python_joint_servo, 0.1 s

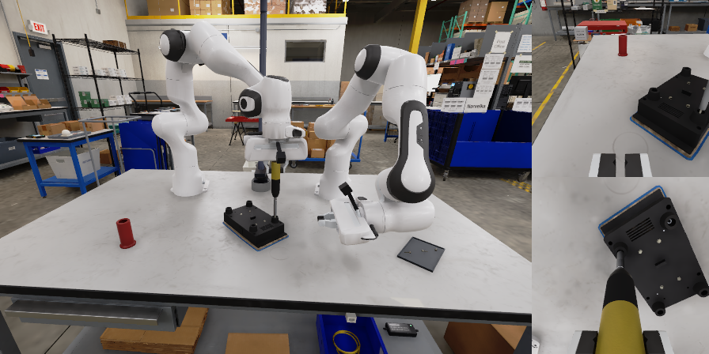R joints 47 8 6 123 -1 49 43, 403 81 238, 0 0 -100, 17 -99 0, 30. L joints -26 33 20 126 73 78 25, 549 219 136, -4 -99 -13, -100 4 0, 6. Camera 1169 94 487, -94 -6 -34, -6 100 1
right.servo_j([0.814, 0.145, 0.097, 2.144, -0.012, 0.853, 0.745])
right.gripper.move(0.030)
left.servo_j([-0.446, 0.575, 0.341, 2.192, 1.266, 1.363, 0.435])
left.gripper.move(0.006)

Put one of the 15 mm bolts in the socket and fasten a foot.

right.servo_j([0.813, 0.154, 0.097, 2.150, -0.015, 0.839, 0.747])
right.gripper.move(0.001)
left.gripper.move(0.009)
